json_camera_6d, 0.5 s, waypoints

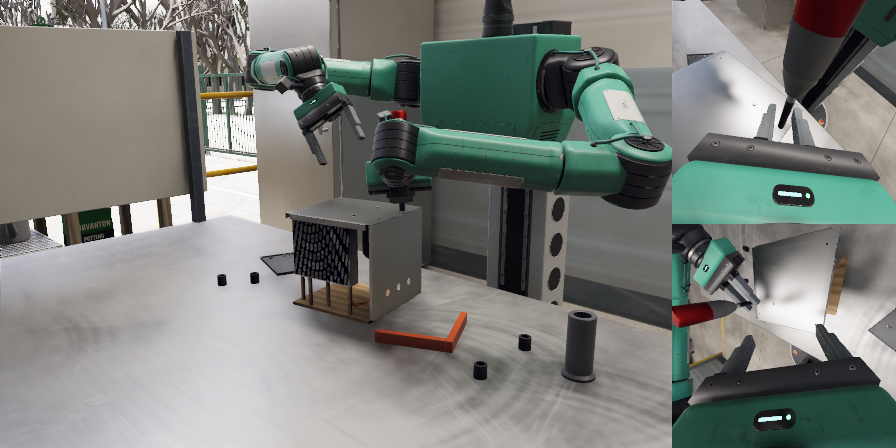R 9 -159 1245, 40 88 -24, -76 47 44, 90. L 124 -54 1148, 15 31 94, 99 -7 -13, 24. Camera 438, -3 -97 -24
{"right": {"position": [0.009, -0.159, 1.245], "rotation": [-0.505, -0.007, -0.863, -0.765, 0.467, 0.443], "gripper": 0.090}, "left": {"position": [0.124, -0.054, 1.148], "rotation": [-0.029, -0.947, 0.319, 0.989, -0.073, -0.129], "gripper": 0.024}}

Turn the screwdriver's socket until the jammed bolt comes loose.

{"right": {"position": [0.008, -0.159, 1.245], "rotation": [-0.500, -0.005, -0.866, -0.770, 0.460, 0.442], "gripper": 0.090}, "left": {"position": [0.124, -0.054, 1.148], "rotation": [-0.030, -0.947, 0.320, 0.989, -0.075, -0.127], "gripper": 0.000}}
